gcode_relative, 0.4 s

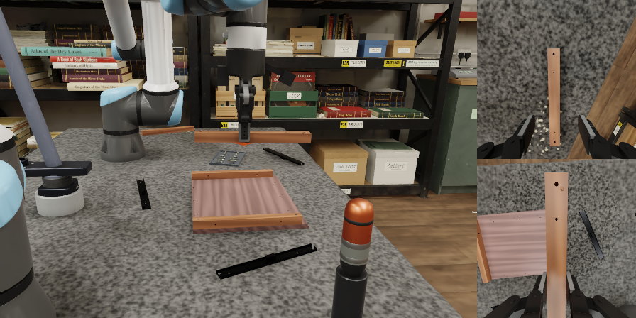R 416 -117 217, -1 -1 -100, -6 -100 1, 25. L 181 768 103, 1 0 -100, -37 93 0, 62. Camera 337 -841 379, 9 95 -30, 100 -9 1

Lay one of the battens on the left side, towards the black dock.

T1 G91 G1 X-8.0 Y32.0 Z-85.9 A0.0 B0.1 C4.3 S14.9
